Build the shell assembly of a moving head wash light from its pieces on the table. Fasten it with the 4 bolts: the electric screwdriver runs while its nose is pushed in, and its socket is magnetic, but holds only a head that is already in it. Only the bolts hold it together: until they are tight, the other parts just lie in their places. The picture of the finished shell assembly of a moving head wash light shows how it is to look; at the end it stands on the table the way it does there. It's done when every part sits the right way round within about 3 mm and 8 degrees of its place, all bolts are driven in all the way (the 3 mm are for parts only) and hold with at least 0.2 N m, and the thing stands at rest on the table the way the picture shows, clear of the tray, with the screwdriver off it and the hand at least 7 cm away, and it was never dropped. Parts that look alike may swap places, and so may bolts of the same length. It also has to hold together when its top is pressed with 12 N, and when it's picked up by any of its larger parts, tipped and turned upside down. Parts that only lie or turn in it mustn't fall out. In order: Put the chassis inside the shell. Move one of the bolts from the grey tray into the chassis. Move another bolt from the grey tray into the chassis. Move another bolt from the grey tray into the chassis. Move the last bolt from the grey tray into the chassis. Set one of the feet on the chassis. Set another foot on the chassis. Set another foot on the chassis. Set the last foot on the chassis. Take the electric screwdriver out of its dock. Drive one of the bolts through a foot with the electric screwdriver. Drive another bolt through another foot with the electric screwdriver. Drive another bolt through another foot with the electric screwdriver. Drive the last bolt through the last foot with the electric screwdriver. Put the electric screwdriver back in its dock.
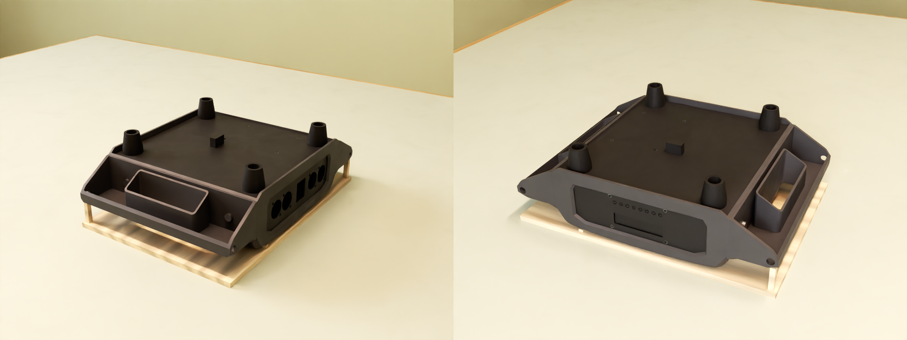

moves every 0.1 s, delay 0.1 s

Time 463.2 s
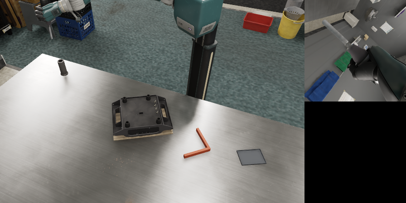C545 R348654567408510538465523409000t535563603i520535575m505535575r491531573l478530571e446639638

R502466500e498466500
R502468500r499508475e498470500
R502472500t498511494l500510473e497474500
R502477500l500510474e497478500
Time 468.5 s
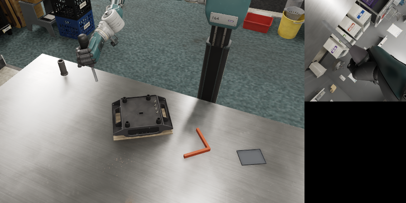C545 R424647449407525472535531412000t536563603i519534574m505535575r491531573l478530571e465618564

R526529494510486489500
R528530495510486489500e501496492
R530531496510487489500m500506476
R530530496510487489500
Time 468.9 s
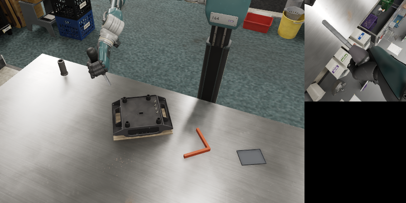C545 R435661446419542460556537426000t536563603i519534574m505535575r491531573l478530571e466617563

R531533497510486489500
R531532496510486489500m499506476
R532533497510486489500r498509475
R534534497511486489500
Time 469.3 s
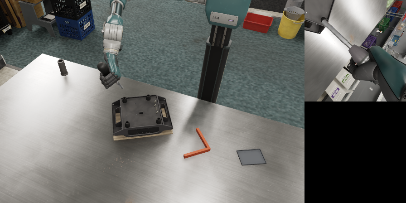C545 R447675444434559453574537443000t536563603i519534574m506535575r491531573l478530571e466619558

R537535497511486489500
R539534496510487489500e505516477
R540534499510487489500
R541534501510487489500
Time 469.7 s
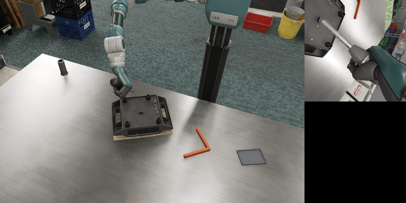C545 R462691442454574452588532465000t536563603i519534574m505535575r491531572l478530571e468625550

R541535502510487490500
R540534501510487490500r499509475e511520474
R539534503510486490500
R538533504509487490500
